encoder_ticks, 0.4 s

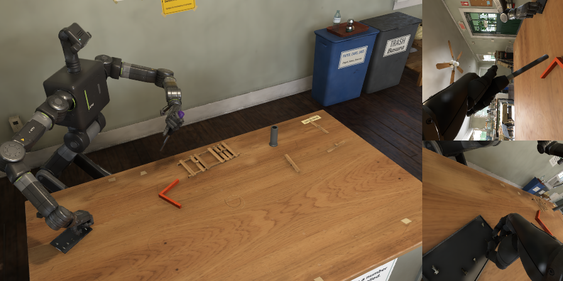R joints 58 90 -92 73 138 -73 -126, 256 -554 773, 0 0 -100, 0 100 0, 3, tips 18 34 106, 18 61 108, 6 43 74, -10 41 66, -21 39 59. L joints 74 21 -71 88 -100 25 121, 578 -116 1024, 70 -44 -56, 28 89 -36, 0, tips 64 -96 79, 21 -31 76, 5 -27 64, -11 -26 61, -29 -45 74. Torso joints 273. Base. Camera 1118 -1407 2001, -24 77 -59, 96 27 -5
2709,3069,1006,2880,3616,1213,610,3,18,34,106,18,61,108,6,43,74,-10,41,66,-21,39,59,2891,2285,1245,3050,912,2330,3424,0,64,-96,79,21,-31,76,5,-27,64,-11,-26,61,-29,-45,74,273,0,0,2048

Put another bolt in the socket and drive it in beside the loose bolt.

2689,3062,992,2863,3635,1227,578,4,18,34,106,18,61,108,6,43,74,-10,41,65,-21,39,59,2893,2285,1245,3050,913,2332,3427,0,64,-96,80,21,-31,73,5,-29,62,-11,-28,60,-29,-45,74,273,0,0,2048
